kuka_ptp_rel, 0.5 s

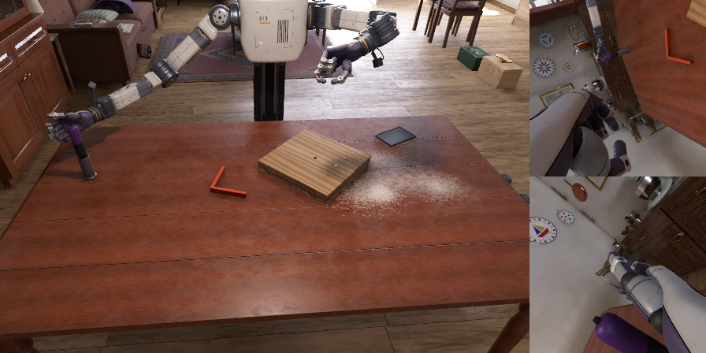R joints 16 49 14 53 138 -8 -9, 613 -749 195, 99 17 0, 17 -99 0, 0, tips 65 96 79, 23 81 105, 4 84 111, -13 78 106, -31 69 91. L joints 99 27 -84 50 -41 63 43, 756 91 410, 76 -45 -46, 57 80 15, 6, tips 17 -32 107, 18 -62 107, 7 -44 75, -10 -40 66, -21 -39 60. Torso joints 671. Base. Camera 1732 -163 856, -78 6 -62, 8 100 0

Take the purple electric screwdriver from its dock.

R: PTP_REL {A1 3.23, A2 -1.14, A3 -6.94, A4 2.33, A5 -0.84, A6 6.27, A7 2.57}
L: PTP_REL {A1 0.04, A2 0.07, A3 -0.02, A4 0.18, A5 -0.03, A6 -0.08, A7 0.09}
